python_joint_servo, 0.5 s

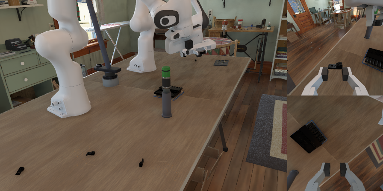R joints 0 13 43 128 9 32 -109, 472 43 979, -2 29 -96, 61 76 22, 19. L joints 3 4 -2 156 122 66 -172, 505 222 944, 58 -78 -23, -82 -55 -16, 27. Camera 875 -1063 1251, -47 79 -39, 87 49 -6
right.servo_j([-0.009, 0.220, 0.754, 2.240, 0.160, 0.563, -1.903])
right.gripper.move(0.019)
left.servo_j([0.055, 0.066, -0.030, 2.715, 2.131, 1.144, -2.998])
left.gripper.move(0.027)

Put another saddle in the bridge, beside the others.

right.servo_j([0.111, 0.442, 0.686, 1.980, 0.162, 0.540, -1.643])
left.servo_j([0.085, 0.211, 0.011, 2.652, 2.240, 1.324, -3.159])
left.gripper.move(0.017)
